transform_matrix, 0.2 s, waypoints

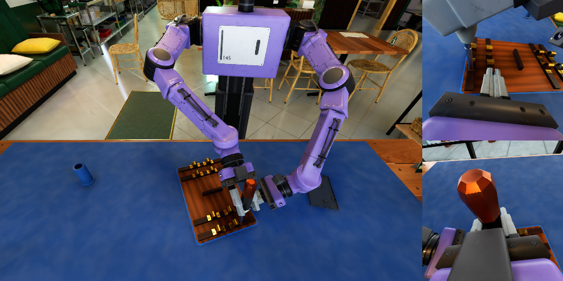R 708 31 129, 79 37 -50, 42 -91 0, 35. L 637 37 38, 23 -86 -46, -97 -26 0, 4. Base. Camera 989 -58 634, -74 -5 -68, -9 100 2
right matrix: 0.449 0.423 0.787 0.708 0.214 -0.906 0.365 0.031 0.868 0.005 -0.497 0.129; gripper: 0.035
left matrix: 0.123 -0.966 0.229 0.637 -0.448 -0.260 -0.855 0.037 0.886 0.002 -0.465 0.038; gripper: 0.004
base: 0.000 0.000 0.000

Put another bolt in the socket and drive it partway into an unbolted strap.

right matrix: 0.439 0.423 0.792 0.708 0.213 -0.906 0.366 0.031 0.873 0.008 -0.488 0.127; gripper: 0.026
left matrix: 0.122 -0.966 0.230 0.636 -0.448 -0.260 -0.855 0.037 0.886 0.001 -0.464 0.039; gripper: 0.007
